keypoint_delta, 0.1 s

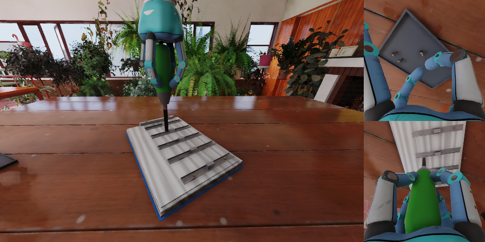R -39 34 279, 0 100 1, 93 1 -36, 26, tips 0 -20 122, 20 0 122, 0 19 122, -21 0 122. L -500 190 225, 0 100 0, 37 0 93, 7, tips 0 11 110, 95 0 110, 0 -9 110, -95 0 110. Base. Head -24 25. Camera 223, 0 42 91, 100 0 0

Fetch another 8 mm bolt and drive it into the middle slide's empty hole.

R483459490514500496486500507t501530480i459500465m504460468r539500468 L498501500490500508511501495t500501501i502500498m500498501r498500498 B500500500 E499500
